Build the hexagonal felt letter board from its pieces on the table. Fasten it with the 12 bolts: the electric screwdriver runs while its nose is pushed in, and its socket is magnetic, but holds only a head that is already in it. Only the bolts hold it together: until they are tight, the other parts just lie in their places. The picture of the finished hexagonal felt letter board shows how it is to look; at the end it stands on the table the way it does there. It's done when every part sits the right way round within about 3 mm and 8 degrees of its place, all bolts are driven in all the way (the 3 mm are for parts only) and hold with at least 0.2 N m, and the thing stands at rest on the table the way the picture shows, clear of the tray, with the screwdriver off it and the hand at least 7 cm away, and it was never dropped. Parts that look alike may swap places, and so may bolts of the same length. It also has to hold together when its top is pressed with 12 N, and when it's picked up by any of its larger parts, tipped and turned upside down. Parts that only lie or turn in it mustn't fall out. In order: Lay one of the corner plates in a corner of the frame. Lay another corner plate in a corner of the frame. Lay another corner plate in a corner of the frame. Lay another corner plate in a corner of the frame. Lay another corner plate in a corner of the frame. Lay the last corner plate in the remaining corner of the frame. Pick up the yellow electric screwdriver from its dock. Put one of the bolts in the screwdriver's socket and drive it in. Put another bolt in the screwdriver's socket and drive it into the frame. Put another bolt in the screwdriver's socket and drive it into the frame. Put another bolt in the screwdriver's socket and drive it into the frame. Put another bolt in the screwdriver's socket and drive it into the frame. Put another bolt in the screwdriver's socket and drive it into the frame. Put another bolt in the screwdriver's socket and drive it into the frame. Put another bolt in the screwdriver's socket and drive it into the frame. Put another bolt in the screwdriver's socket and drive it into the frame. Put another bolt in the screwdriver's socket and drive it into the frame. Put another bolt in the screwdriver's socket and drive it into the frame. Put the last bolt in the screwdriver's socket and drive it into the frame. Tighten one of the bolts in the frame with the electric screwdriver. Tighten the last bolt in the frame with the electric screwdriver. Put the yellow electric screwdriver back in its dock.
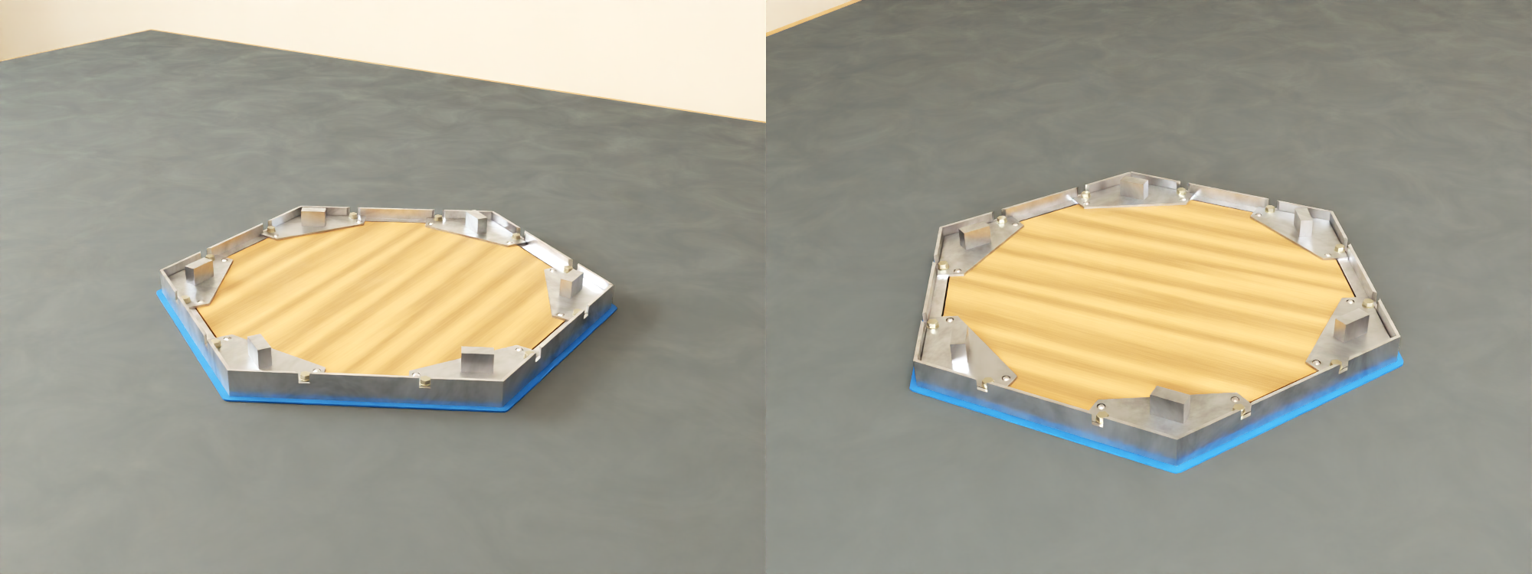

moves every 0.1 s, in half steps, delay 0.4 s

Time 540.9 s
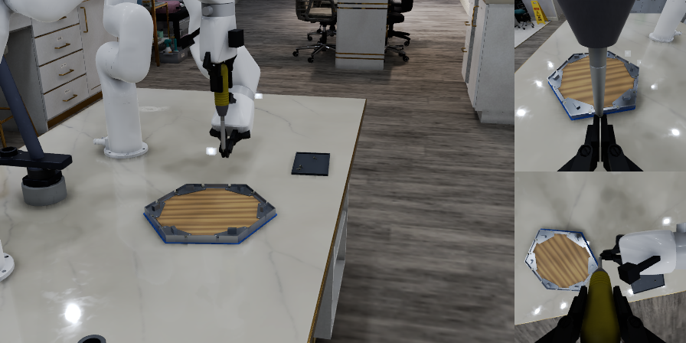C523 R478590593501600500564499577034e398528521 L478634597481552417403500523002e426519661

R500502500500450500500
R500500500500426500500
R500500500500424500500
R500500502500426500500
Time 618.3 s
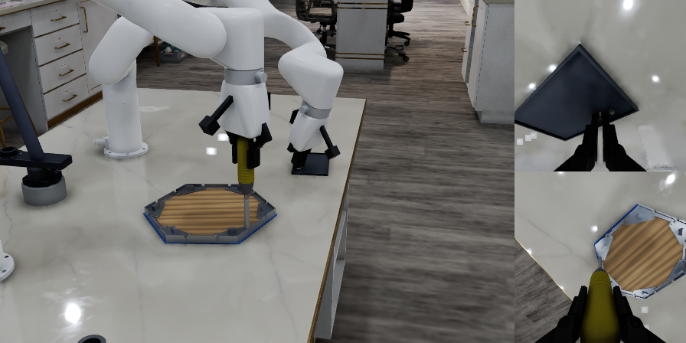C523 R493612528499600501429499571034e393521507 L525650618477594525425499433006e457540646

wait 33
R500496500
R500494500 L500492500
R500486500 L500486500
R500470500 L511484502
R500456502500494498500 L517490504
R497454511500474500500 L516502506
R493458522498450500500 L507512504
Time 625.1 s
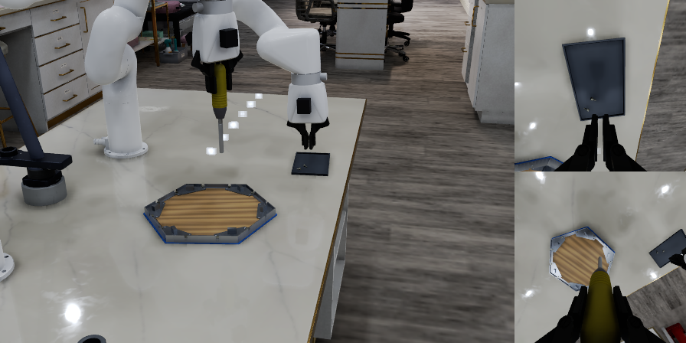C523 R477586577501600500570499571034e393522511 L532637616507600493598492484006e440525645

R497496505 L506530499486452501500
R500496500500498500500 L504550499492474500500
R500498500 L500546498496488501500
L502526500
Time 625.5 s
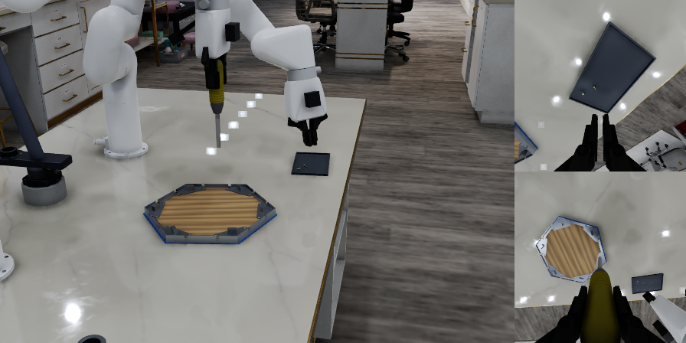C523 R475585582501600500528499596034e394523512 L533634615515598483589494546006e436523645

L502510500
hold
hold
hold
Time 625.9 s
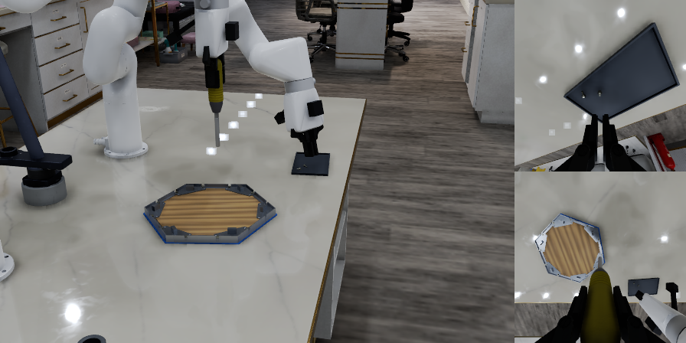C523 R475585582501600500523499597034e394523512 L533643615518596480574500567006e440526644

hold
hold
hold
hold
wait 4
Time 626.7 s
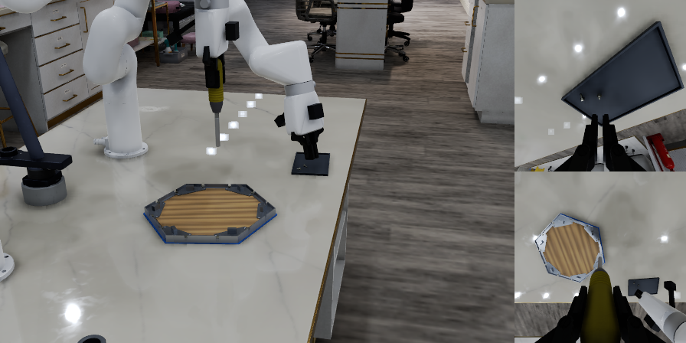C523 R475585582501600500523499597034e394523512 L533644615518596480575500566006e441526644

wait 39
L499508502e504502507
L493518506
L492526508500498500500
L495526503
L499522502500498500500
L496518501500498500500
L498510499
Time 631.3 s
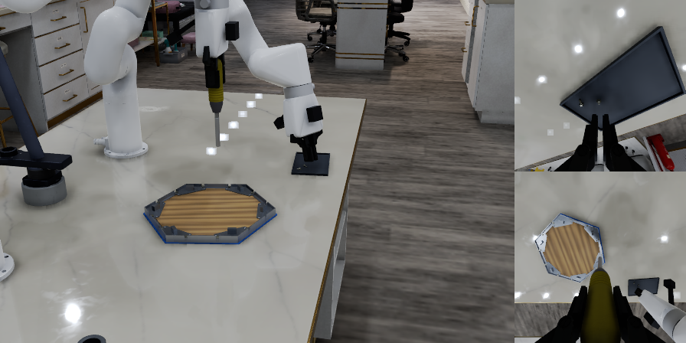C523 R475585582501600500523499597034e394523512 L532647615518596480575500567006e442527644

L500504500
hold
hold
hold
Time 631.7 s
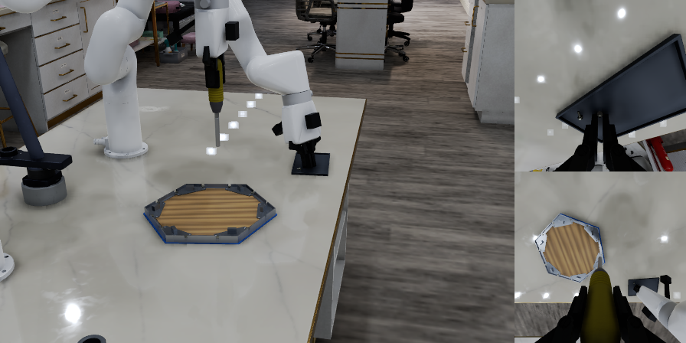C523 R475585582501600500523499597034e394523512 L532650616519596480574499568006e444528644

L500504500500500500495
hold
hold
hold
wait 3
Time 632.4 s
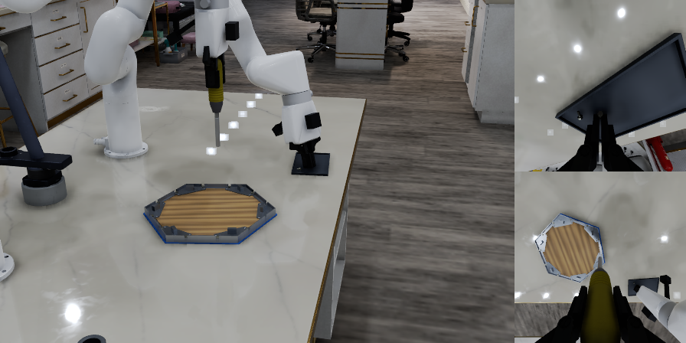C523 R475585582501600500523499597034e394523512 L532650616519596481574499568002e444528644

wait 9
L498496500
L498484500
L500458500500502500500
L500430502500508500500
L489426505499528496500
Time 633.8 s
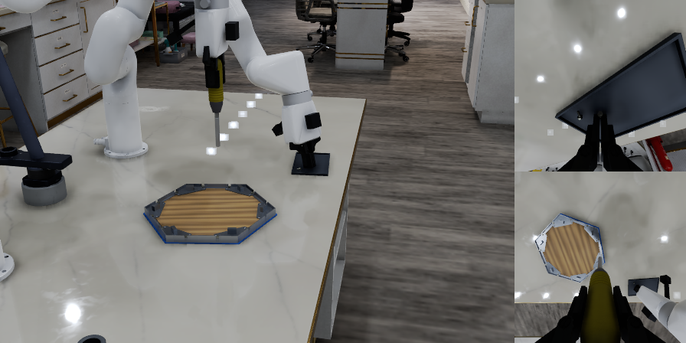C523 R475585582501600500523499597034e394523512 L532650616519596481574499568002e444528644

L474446504498558492500
L464474503498576490500
L465486498497582486500
L462498497494586483500
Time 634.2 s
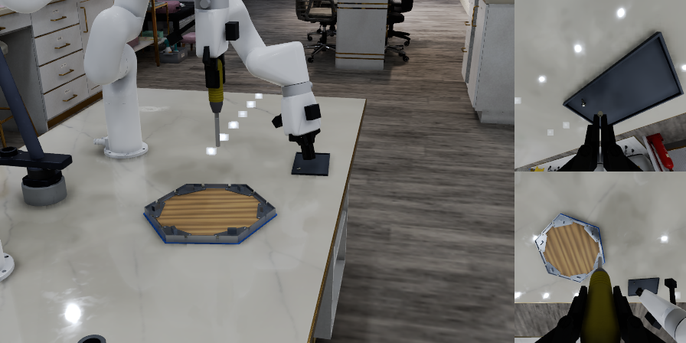C523 R475585582501600500523499597034e394523512 L532640616519596479577498564002e436523646

L464502496493584479500
L467500498492582477500
L467498498490584474500
L465500498489582472500
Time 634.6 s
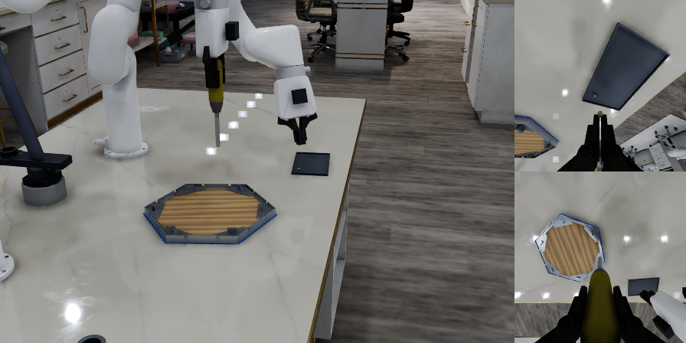C523 R475585582501600500523499597034e394523512 L525634616513594469599491513002e431520651

L465502498487580470500
L464500496486580466500
L460502497485578464500
L462500495483576463500
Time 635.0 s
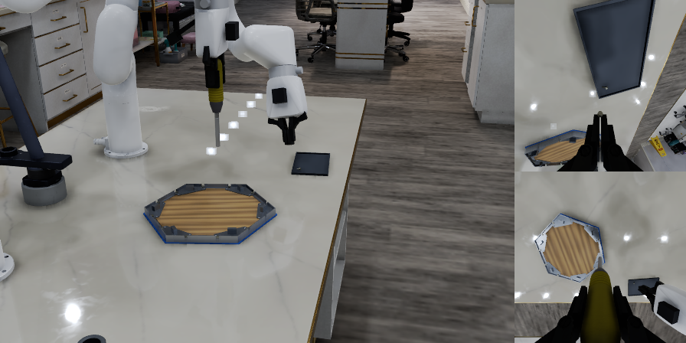C523 R475585582501600500523499597034e394523512 L517634615507590457585472456002e429519653

L463500499482574461500
L463500501479574458500
L463500499478572454500
L463500501478570452500
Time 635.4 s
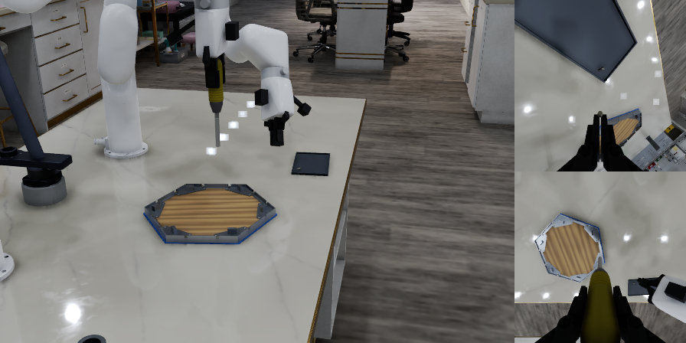C523 R475585582501600500523499597034e394523512 L510634615501585447546452425002e427519654

L463498499478568452500
L463498499476566450500
L463500499473566447500
L465498500472562445500
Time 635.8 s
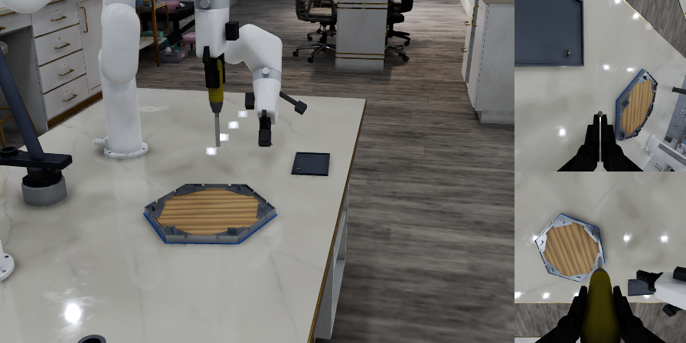C523 R475585582501600500523499597034e394523512 L502634614495577436485437424002e425518656

L465496500472560445500
L467496500472556443500
L465498500472552443500
L469498501474542451500
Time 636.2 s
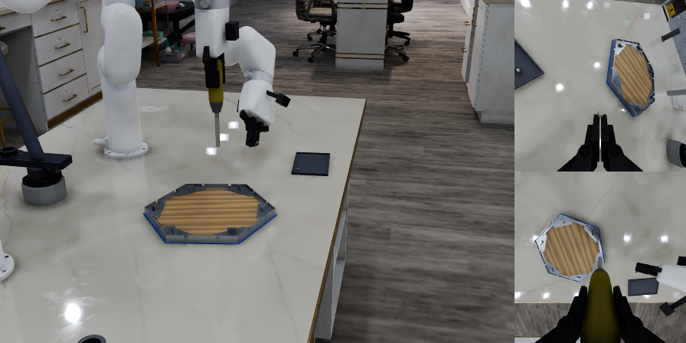C523 R475585582501600500523499597034e394523512 L494634614489568427431442457002e425518657

L480500501478534460500
L484502500485526471500e511506518
L489502498489516480500
L494500501495508489500
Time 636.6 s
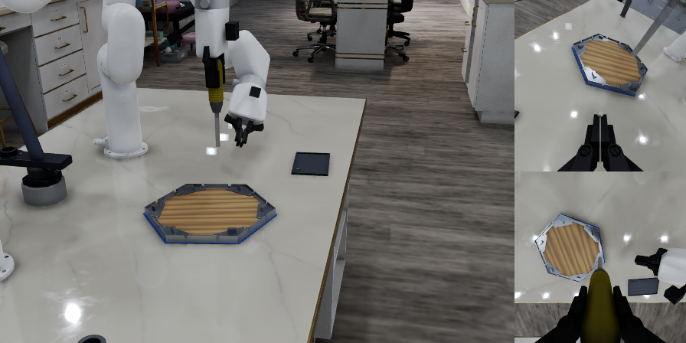C523 R475585582501600500523499597034e394523512 L486633614484558420403474501002e425518659

hold
L500500500
hold
hold
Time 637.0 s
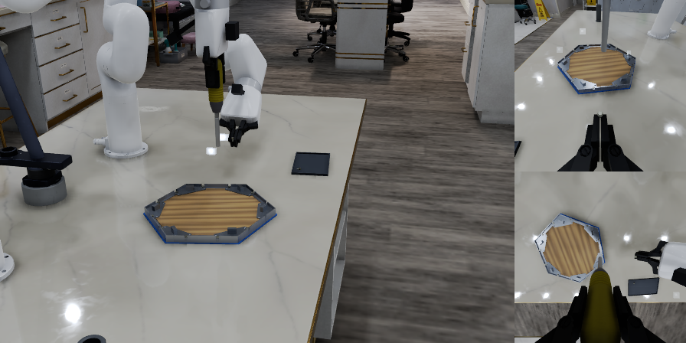C523 R475585582501600500523499597034e394523512 L482633614481552417402500522002e427519662

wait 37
R501498504 L499500496
R504500516 L499500486
R505506530 L493500471
R506512542 L489502455
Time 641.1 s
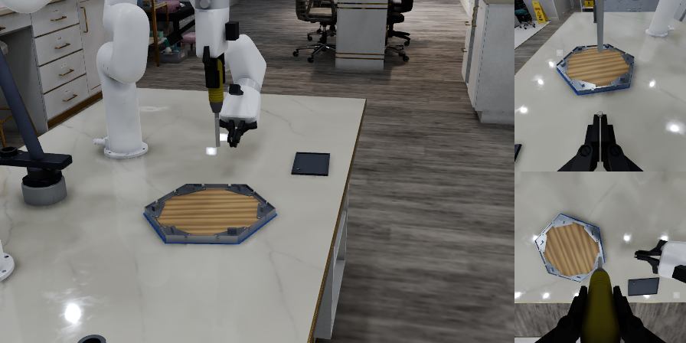C523 R475585582501600500523499597034e394523512 L482633614481552417403500523002e427519662

R509514545 L488502443
R509510537 L488502441
R507504521 L490500451
R502500510 L492500467
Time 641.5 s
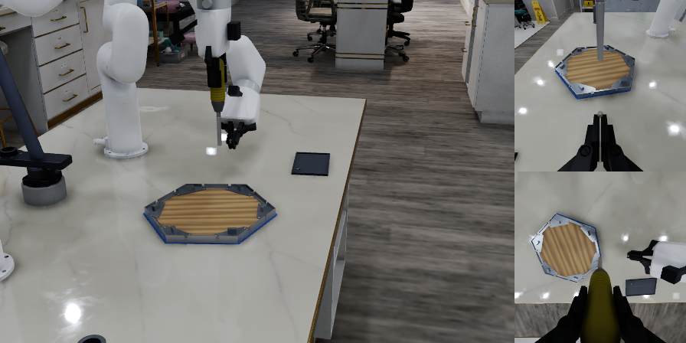C523 R476586586501600500523500597034e396524514 L481633610480552417403500523002e427519661

L495500479
R500500500
L500498498
hold
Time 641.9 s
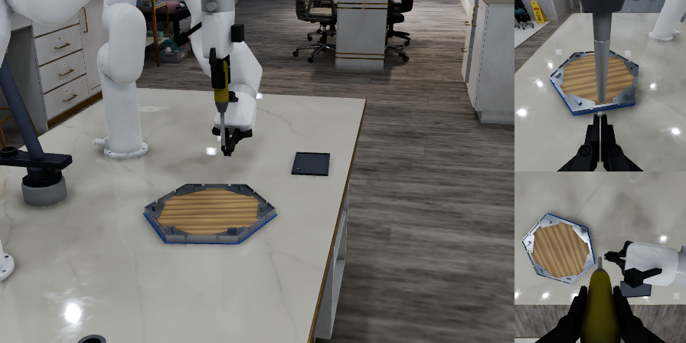C523 R478587593501600500523499597034e401529518 L479634599481552417403500523002e426519658

hold
hold
hold
hold
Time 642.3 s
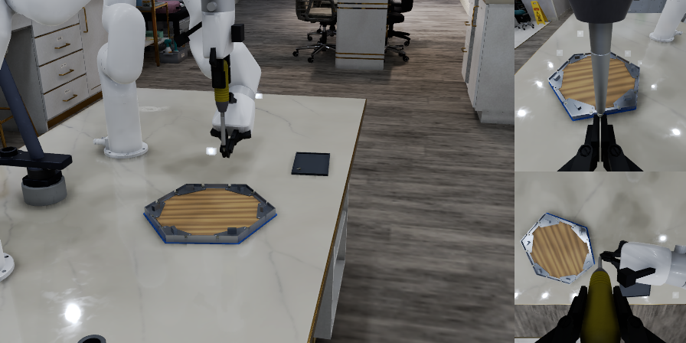C523 R478588593501600500523499597034e401529519 L478634597481552417403500523002e426518657

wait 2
R500502502
R500504502
R500508500
R500506500
hold
R500500500500516500500
R500500500500554500500
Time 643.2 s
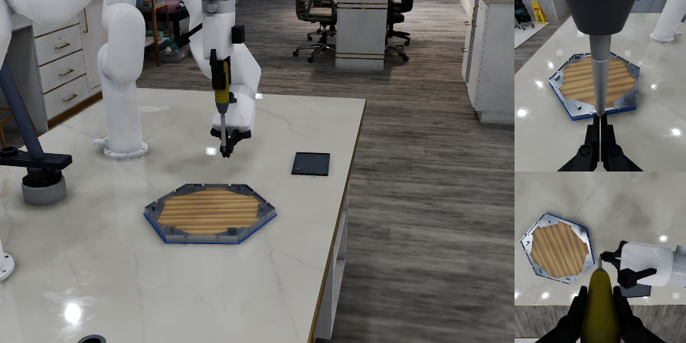C523 R478589593501600500523500597034e401529519 L478634597481552417403500523002e426518657

R500500498500588500500
R498500499500602500500
R498500500500602500500
R498498500498602500500
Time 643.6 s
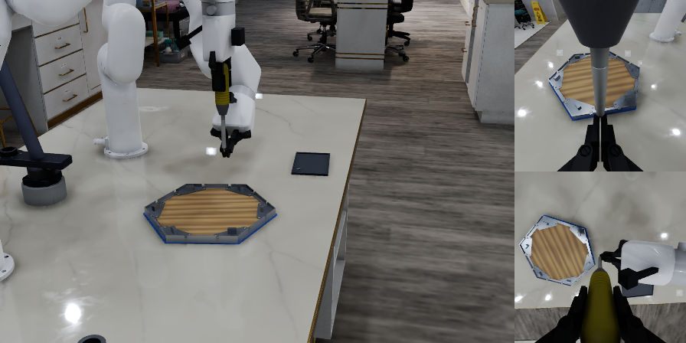C523 R478590593501600500539499592034e401529519 L478634597481552417403500523002e426518657

R500498500500576500500
R500498500500510500500
R502500500500450500500e499500502
R502500500500426500500
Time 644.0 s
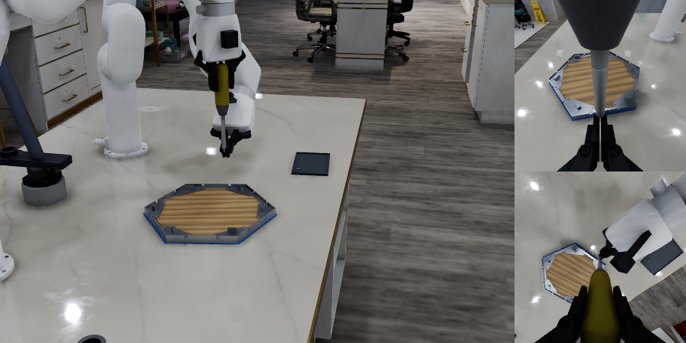C523 R478590593501600499587499549034e400529520 L478634597481552417403500523002e426518657

R500500500500426500500
R500496500500426500500
R500498500500426500500
R500498500500424500500
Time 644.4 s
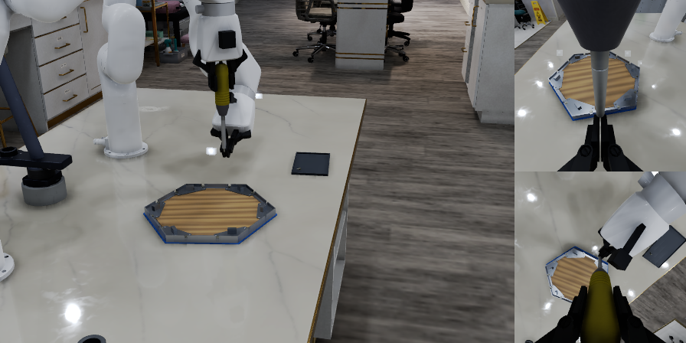C523 R478590593501600499586499550034e399529521 L478634597481552417403500523002e426518657

R500498500500428500500
R500498502500436500500
R500500502500458500500
R500500502500500500500
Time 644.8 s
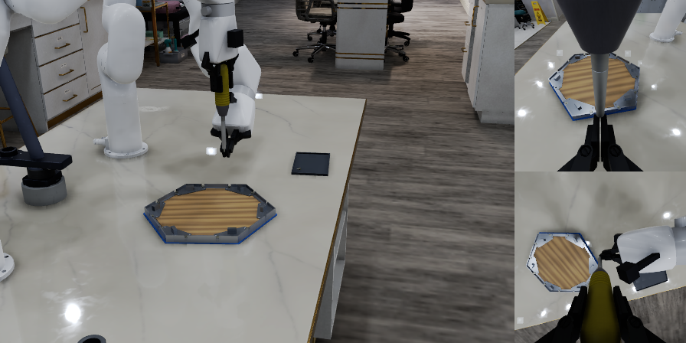C523 R478590593501600500547499588034e400529519 L478634597481552417403500523002e426518657

R500500500500526500500
R500498500500522500500
hold
hold
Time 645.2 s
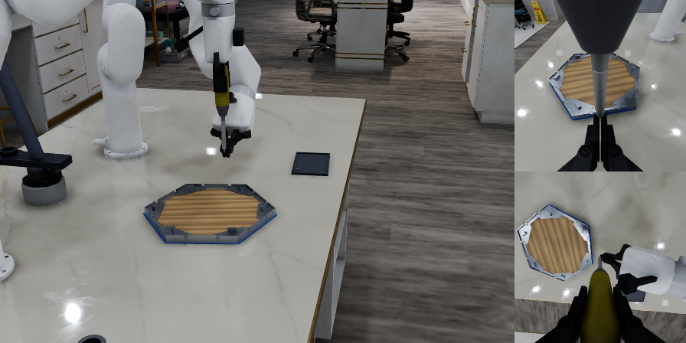C523 R478590593501600500511500599034e401529519 L478634597481552417403500523002e426518657

hold
R500498500500500500500
hold
hold
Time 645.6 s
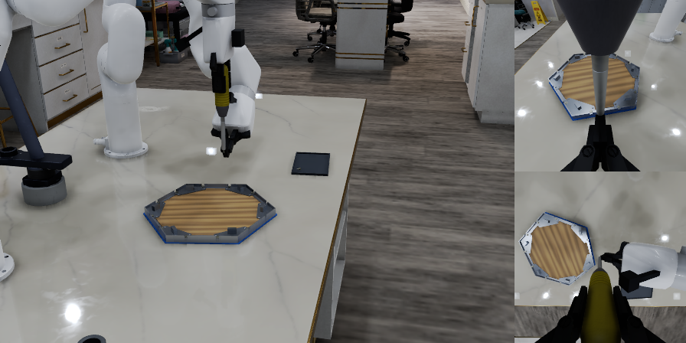C523 R478591593501600499523500597034e401529519 L478634597481552417403500523000e426518657

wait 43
L500500500500500500512
hold
hold
hold
hold
hold
hold
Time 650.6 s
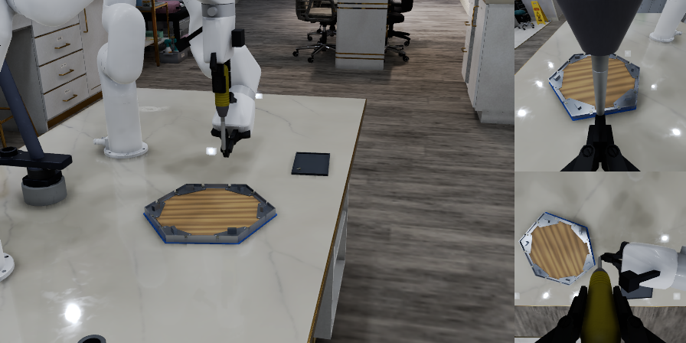C523 R478591593501600499523500597034e401529519 L478634597481552417403500523002e426518657

hold
hold
hold
hold
hold
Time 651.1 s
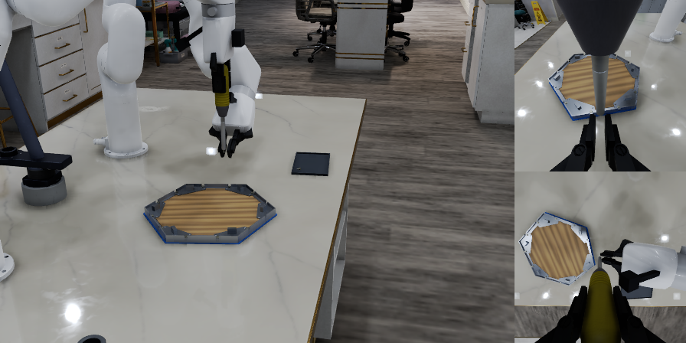C523 R478591593501600499523500597034e401529519 L478634597481552417403500523012e426518657

hold
hold
hold
hold
hold
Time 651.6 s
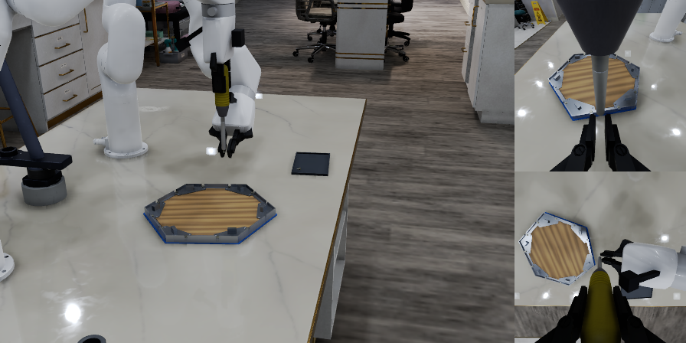C523 R478591593501600499523500597034e401529519 L478634597481552417403500523012e426518657

R498496492 L502500508
R495494481 L504502517
R503494460 L510500541
R513500443 L515498560502500501500
R531510425500498500500 L535498570517492512500
R543518415 L554500561538486528503
R550524410500498500500 L566500544554478534503
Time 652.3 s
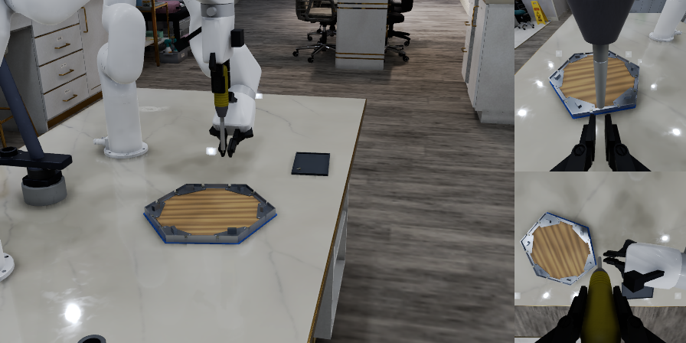C523 R477590591501600499523500597034e400528518 L479634599481552417403500523012e426518658

R554524409 L569498522564470536503
R553524411502496500500 L566498502568466535503
R553524411 L567498498569464531495
R547524413500498500500 L564500499570460526500
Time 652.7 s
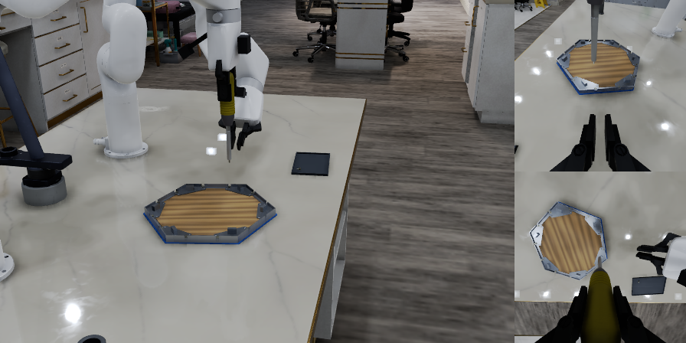C523 R483592577501600499522500598034e398525512 L486634612480560423402488517012e426519659

R542524418500498500500 L565498497571458520500
R533532430500498500500 L565496499572456516500
R522538454 L564494501572454509500
R508532484 L561504504569456504500
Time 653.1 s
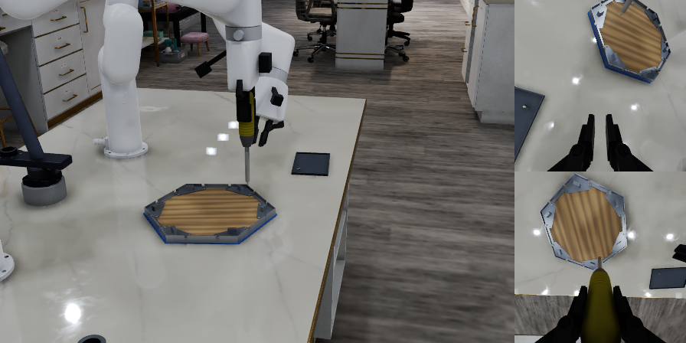C523 R494598557501600500520499598034e400525507 L500634615476585453409463481015e430520656

R503524495 L553518499562462501500
R501510498 L537536501545474499500
L525544494528484497500
R499498502 L512542497514494499500
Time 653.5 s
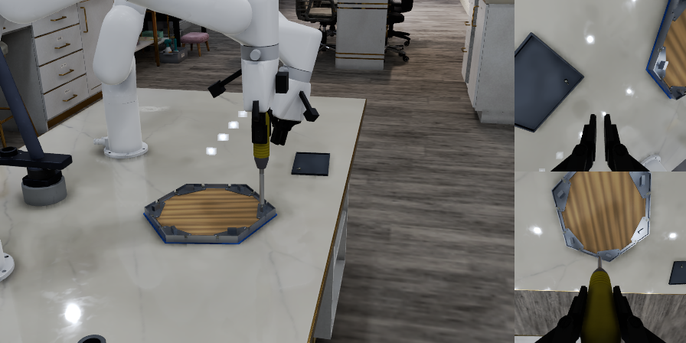C523 R501606542501600501519499598034e404526503 L516633615473596496430478432010e444527649

L503530497
L500514498
hold
hold
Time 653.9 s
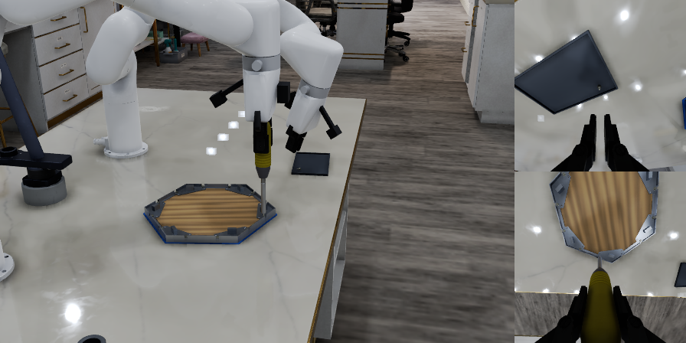C523 R502608542501600500519499598034e404526503 L523641615472594518443499418010e453536642

L500500498
hold
hold
hold
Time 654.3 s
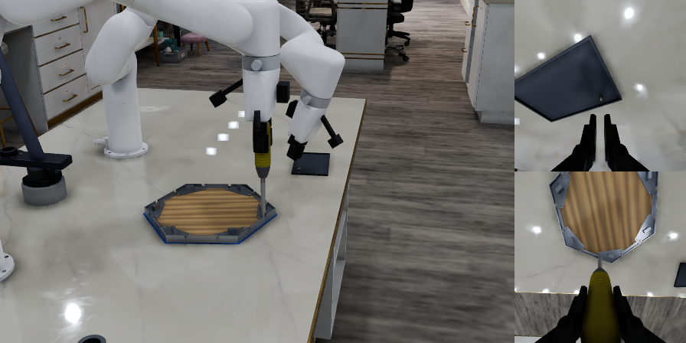C523 R502608542501600501519499598034e404526503 L523643614472594519443500418010e453536642

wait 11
L500502500
R500500500 L504510499
R500502498 L505520497
R500504498 L507526494500498500500
R500502500 L507522494
R500500502 L503518497
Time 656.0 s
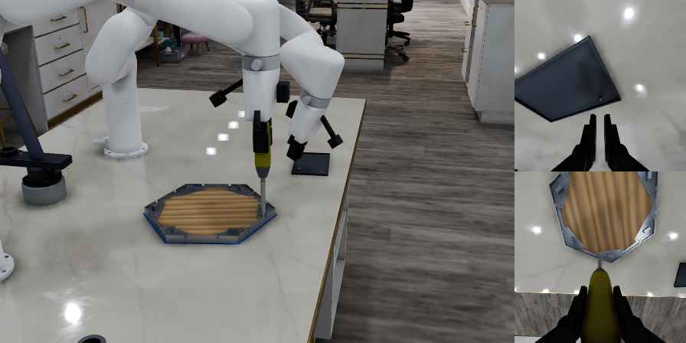C523 R502608542501600501519499598034e404526503 L523644614472594519443500418010e454537641

R500500500 L500512498
R500502500 L500506498
hold
hold
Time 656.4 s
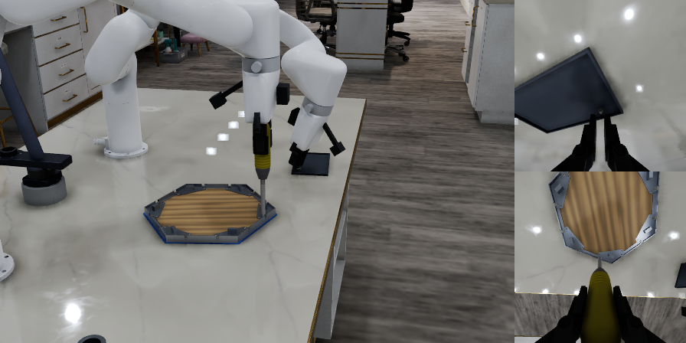C523 R502609542501600501519499598034e404526503 L524649613472594519444500417010e456539641

hold
hold
L500500500
hold
hold
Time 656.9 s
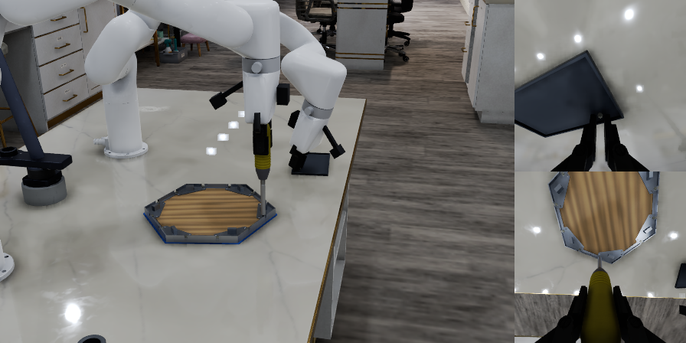C523 R502610542501600501519499598034e404526504 L524650613472594519443500418010e456540641

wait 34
L500500500500500500490
R500496500
R502492500
hold
R502496500
hold
R499500502
R500498502
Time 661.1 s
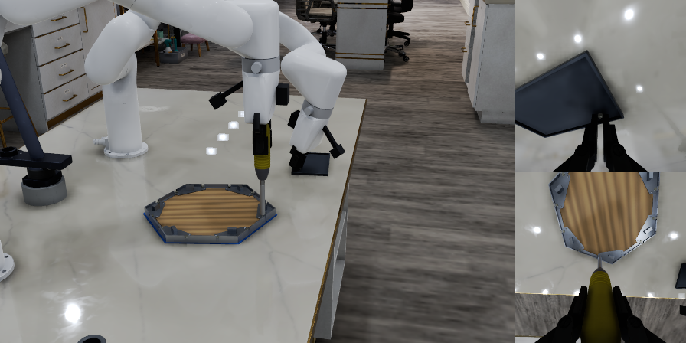C523 R502609542501600500519499598034e404526503 L524650613472594519443500418007e456540641

R500500502
hold
R500500500
hold
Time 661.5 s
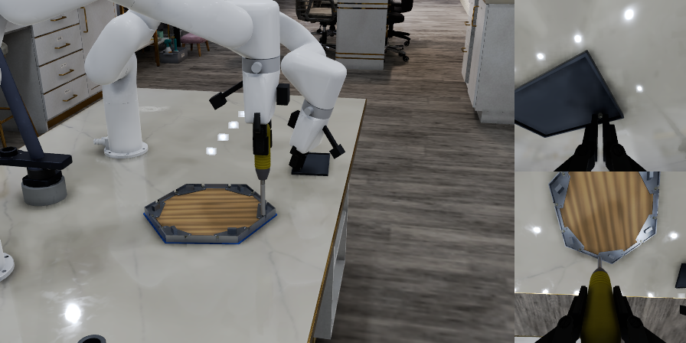C523 R502609542501600500519499598034e404526503 L524650613472594519443500418006e456540641

hold
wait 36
R500498500 L500498500
R500494500 L500490502
R500492500 L504486501
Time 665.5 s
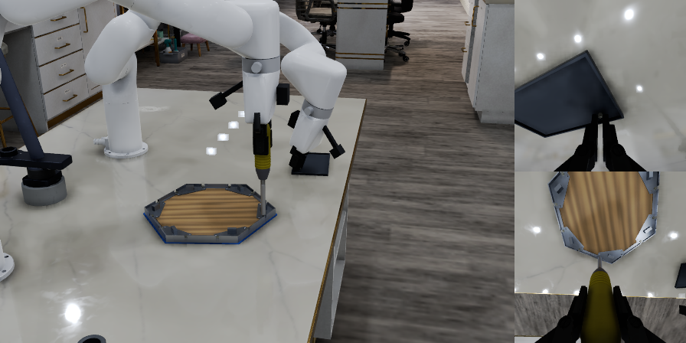C523 R502610542501600501519499598034e404526503 L524650613472594519443500418006e456540641

R502494500 L512486497
R502498501 L516494496
R500502500 L514502497
R500502500 L508512498
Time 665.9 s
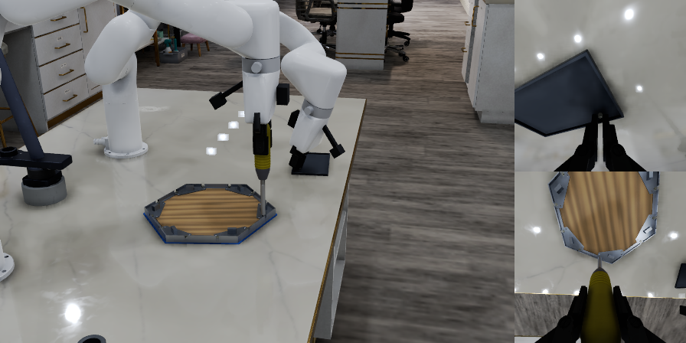C523 R501609542501600500519499598034e404526503 L524649613472594519443500418006e456539641

R502500500 L504514499
R502502500 L502510500500500500514
L500504502500500500506
hold
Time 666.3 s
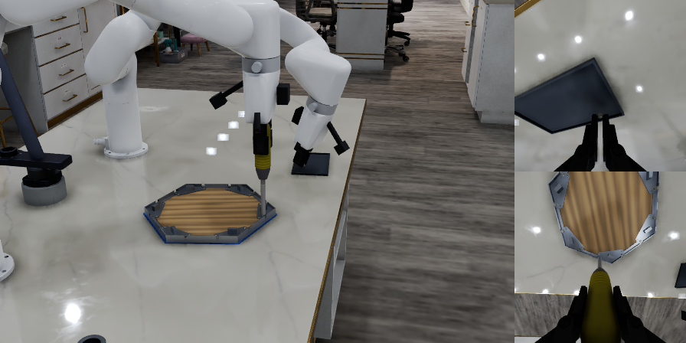C523 R502610542501600500519499598034e404526503 L527648613472594519444500417006e457541640

hold
R500496500
hold
hold
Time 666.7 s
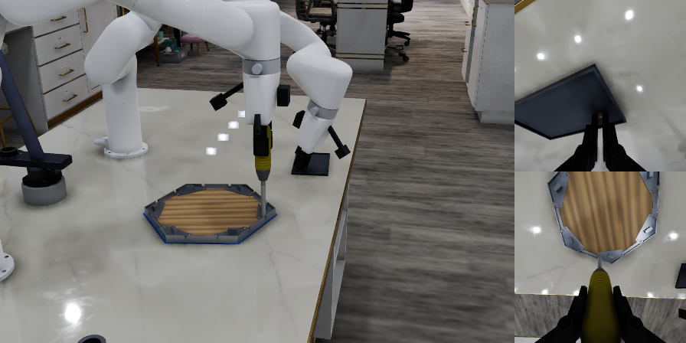C523 R502610542501600501519499598034e404526503 L527650613472594519443500418006e458542640

hold
L500498500
L500490500
L497480503498500499496
L491472506497500495500
L486474510494500491500
